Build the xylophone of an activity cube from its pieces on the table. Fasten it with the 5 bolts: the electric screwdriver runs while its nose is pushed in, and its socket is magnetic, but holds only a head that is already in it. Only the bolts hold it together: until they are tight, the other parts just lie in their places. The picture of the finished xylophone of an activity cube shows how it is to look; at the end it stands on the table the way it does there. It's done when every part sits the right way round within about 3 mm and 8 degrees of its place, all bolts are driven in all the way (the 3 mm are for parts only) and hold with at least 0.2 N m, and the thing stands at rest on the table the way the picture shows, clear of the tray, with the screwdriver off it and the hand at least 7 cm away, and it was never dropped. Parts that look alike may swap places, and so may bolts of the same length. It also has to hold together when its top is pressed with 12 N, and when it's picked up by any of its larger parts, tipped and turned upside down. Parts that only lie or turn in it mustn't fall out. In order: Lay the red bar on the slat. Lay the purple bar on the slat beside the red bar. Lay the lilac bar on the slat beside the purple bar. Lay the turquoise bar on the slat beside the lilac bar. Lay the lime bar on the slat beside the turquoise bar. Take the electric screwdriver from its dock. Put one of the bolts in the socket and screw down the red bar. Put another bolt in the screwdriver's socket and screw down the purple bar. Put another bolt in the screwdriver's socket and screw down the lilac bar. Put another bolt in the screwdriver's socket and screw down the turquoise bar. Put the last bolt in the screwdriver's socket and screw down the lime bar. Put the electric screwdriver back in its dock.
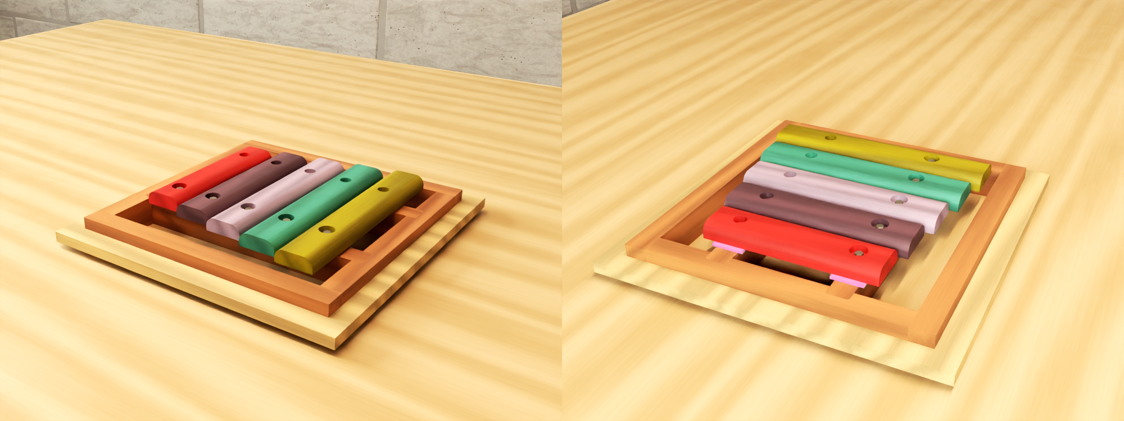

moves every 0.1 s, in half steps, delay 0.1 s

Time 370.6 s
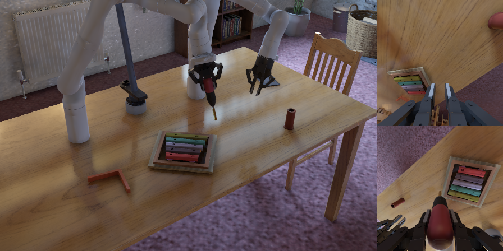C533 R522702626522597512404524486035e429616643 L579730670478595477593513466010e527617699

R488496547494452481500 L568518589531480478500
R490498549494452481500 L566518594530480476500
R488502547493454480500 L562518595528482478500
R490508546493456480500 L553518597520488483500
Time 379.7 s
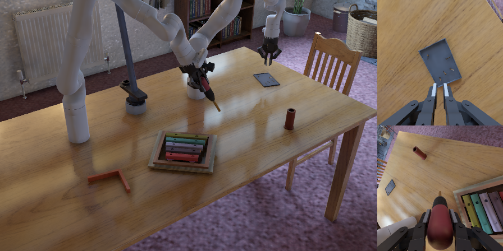C533 R520715650543587523462540417035e415610641 L611754788500600500598500481011e579628733

L506516498500544500500
L503510500502552499500
L504508499500556497500
L500508500500558500500
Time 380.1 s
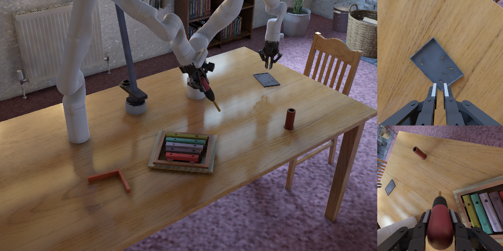C533 R520715650543587523462540417035e415610641 L612758787500600501587501450011e578627738

L500508500500558500500
L501508502500558500500
L500506500500556500500
L503506500500556500500
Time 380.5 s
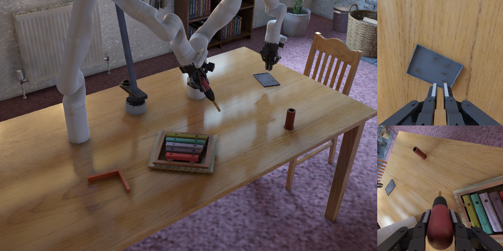C533 R520715650543587523462540417035e415610641 L612759787500600501557501418011e576625743

L502508499500558500500
L502508499499558498500
L502508499499558498500
L501508502500558500500
